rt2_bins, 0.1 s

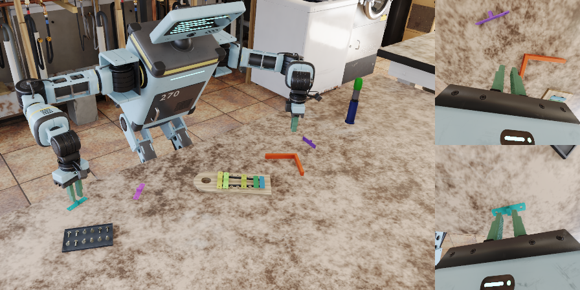R 350 -586 34, 0 0 -100, 33 -94 0, 20. L 550 268 112, 0 0 -100, 75 -66 0, 14. Base. Camera 1480 -896 915, -66 54 -53, 62 78 3

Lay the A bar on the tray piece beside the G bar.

0 129 128 126 128 128 128 209 128 128 128 128 128 128 223 128 128 128
